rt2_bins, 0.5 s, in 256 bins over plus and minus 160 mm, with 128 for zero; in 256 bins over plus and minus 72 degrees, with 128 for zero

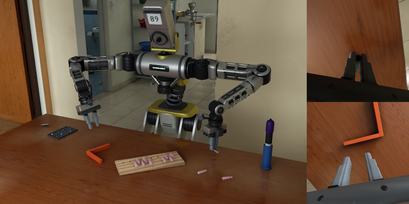R 426 -219 131, 0 26 -97, 91 -40 -11, 30. L 232 353 39, 0 -5 -100, -86 52 -2, 10. Base. Camera 1757 828 829, -84 -44 -33, -46 89 -2

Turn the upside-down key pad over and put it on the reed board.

0 120 203 129 180 115 140 192 167 52 157 83 135 141 238 128 128 128
